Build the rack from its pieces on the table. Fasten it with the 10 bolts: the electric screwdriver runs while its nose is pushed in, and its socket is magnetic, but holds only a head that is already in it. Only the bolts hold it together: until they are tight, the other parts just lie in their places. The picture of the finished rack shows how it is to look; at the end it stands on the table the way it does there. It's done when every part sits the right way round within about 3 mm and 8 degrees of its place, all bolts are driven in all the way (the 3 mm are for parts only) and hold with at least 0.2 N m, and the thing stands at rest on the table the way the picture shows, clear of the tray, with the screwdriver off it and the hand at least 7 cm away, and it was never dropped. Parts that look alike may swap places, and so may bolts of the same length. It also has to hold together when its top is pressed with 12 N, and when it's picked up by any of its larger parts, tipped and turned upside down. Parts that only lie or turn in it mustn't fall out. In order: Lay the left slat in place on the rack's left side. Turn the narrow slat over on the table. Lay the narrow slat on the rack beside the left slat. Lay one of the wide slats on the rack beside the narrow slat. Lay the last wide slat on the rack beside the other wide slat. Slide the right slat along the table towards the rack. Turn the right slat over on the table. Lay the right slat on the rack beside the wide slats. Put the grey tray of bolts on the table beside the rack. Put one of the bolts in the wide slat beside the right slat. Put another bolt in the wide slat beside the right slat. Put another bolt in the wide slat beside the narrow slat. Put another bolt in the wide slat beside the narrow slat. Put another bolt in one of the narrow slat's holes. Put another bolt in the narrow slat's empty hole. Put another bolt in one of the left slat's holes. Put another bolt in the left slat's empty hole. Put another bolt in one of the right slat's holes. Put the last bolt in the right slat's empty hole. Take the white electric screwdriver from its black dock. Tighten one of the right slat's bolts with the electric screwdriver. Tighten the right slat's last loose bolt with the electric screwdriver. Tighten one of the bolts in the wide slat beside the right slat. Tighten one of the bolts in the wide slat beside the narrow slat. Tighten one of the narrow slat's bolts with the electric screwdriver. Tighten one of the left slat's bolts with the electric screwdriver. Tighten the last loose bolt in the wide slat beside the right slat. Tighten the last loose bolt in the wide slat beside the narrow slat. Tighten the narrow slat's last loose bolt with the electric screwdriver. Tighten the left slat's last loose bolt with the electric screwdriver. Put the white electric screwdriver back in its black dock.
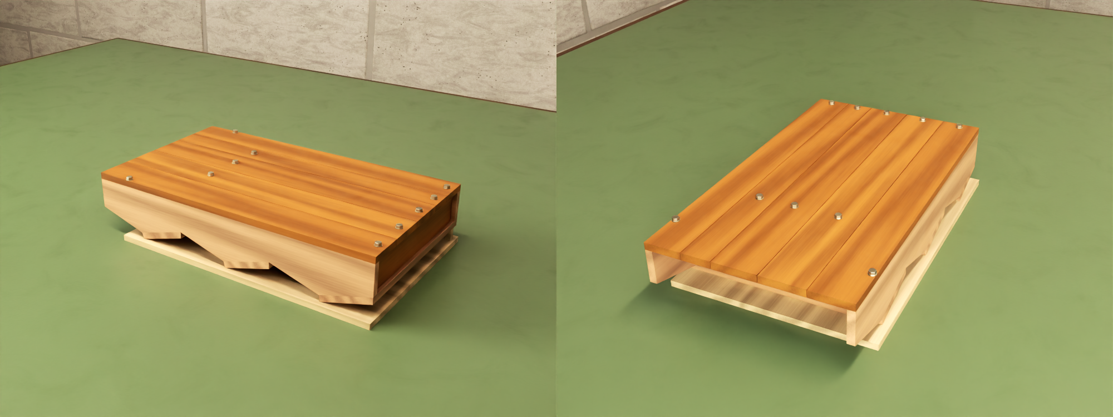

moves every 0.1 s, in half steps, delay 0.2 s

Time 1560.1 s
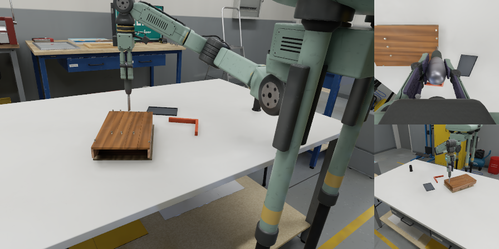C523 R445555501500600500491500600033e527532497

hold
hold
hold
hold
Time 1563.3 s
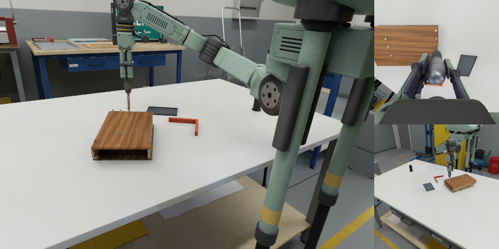C523 R445554502500600500491500600033e526531497

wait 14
R498498498
R494496497
R490494497
R488494499
R490498499
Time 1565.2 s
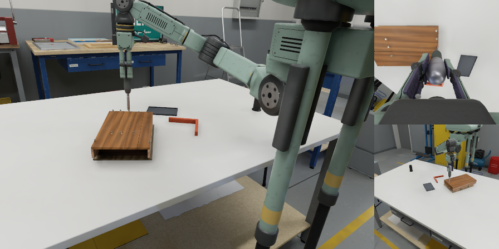C523 R444554501500600500491500600033e525531496

hold
hold
hold
hold
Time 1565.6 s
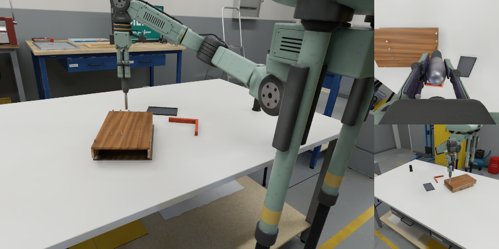C523 R442554501500600500491500600033e524530495

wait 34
R504498500
R508498501
R512500503498500500500
R512500503
R508502503
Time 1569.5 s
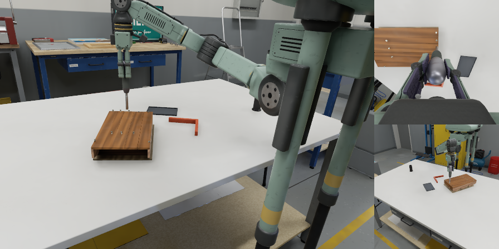C523 R444554501500600500491500600033e525531496

R502504500
R500504500
R498504498
R500504498
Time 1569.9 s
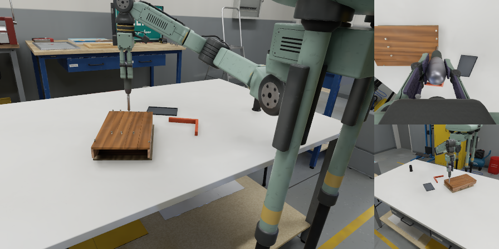C523 R445555502500600499491501600033e526532497

R500506498
R500506500
hold
hold
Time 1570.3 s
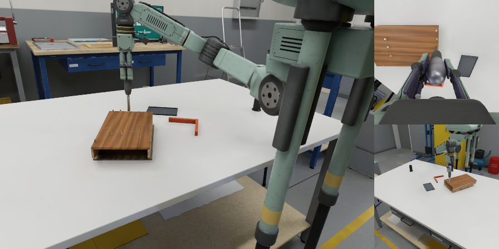C523 R445555501500600500491501600033e526532497

hold
R498500500
R498498500
R500498500
